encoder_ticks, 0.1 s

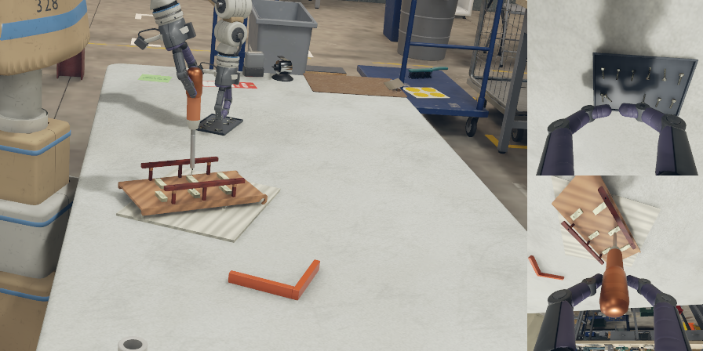R joints 118 9 -109 101 -68 -1 85, 461 -93 240, 40 5 -92, -13 99 0, 29, tips 0 -24 145, 0 22 145. L joints 85 47 -109 86 -64 1 41, 400 361 31, 0 -7 -100, -3 100 -7, 9, tips 0 13 130, 0 -12 130. Torso joints 499. Base. Camera 999 -1784 739, -20 91 -36, 96 25 9
3386,2145,807,3197,1271,2037,3015,29,0,-24,145,0,22,145,3013,2586,812,3028,1322,2054,2509,9,0,13,130,0,-12,130,499,0,0,2048

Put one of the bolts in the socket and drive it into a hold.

3387,2146,808,3197,1270,2038,3015,14,0,0,135,0,-11,130,3013,2586,812,3028,1322,2054,2509,9,0,13,130,0,-13,130,499,0,0,2048
